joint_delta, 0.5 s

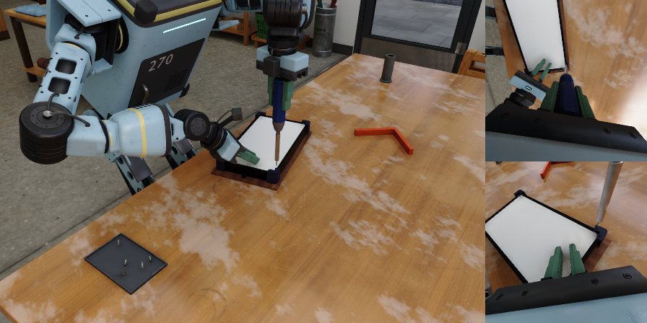R joints 94 55 -90 123 -130 32 20, 470 -91 48, 38 67 -64, 87 -50 0, 15. L joints 132 -9 -90 56 101 -95 -33, 546 -91 230, 0 0 -100, 99 -13 0, 30. Torso joints 367. Base. Camera 1008 -854 645, -50 67 -55, 80 60 0

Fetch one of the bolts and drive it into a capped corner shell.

R500499499499500502500500 L494502498503495505500470 B500500500
